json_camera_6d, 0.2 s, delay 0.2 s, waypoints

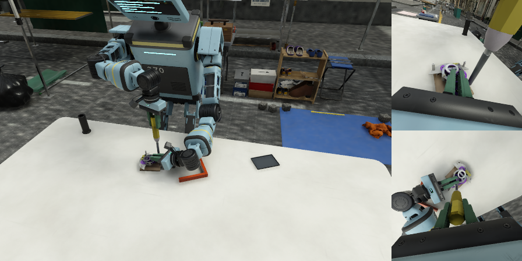R -178 -28 1064, 1 81 58, -83 -31 46, 28. L -194 124 1141, -83 1 55, 47 -51 72, 8. Base. Camera 818, -1 -81 -59
{"right": {"position": [-0.178, -0.028, 1.064], "rotation": [-0.558, 0.487, -0.672, -0.830, -0.315, 0.461], "gripper": 0.028}, "left": {"position": [-0.194, 0.124, 1.141], "rotation": [-0.292, -0.858, -0.422, 0.471, -0.513, 0.717], "gripper": 0.008}, "base": [0.000, 0.000, 0.000]}

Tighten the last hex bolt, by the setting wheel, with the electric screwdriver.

{"right": {"position": [-0.178, -0.022, 1.067], "rotation": [-0.565, 0.489, -0.665, -0.825, -0.323, 0.464], "gripper": 0.000}, "left": {"position": [-0.193, 0.130, 1.145], "rotation": [-0.308, -0.852, -0.424, 0.462, -0.524, 0.716], "gripper": 0.009}, "base": [0.000, 0.000, 0.000]}
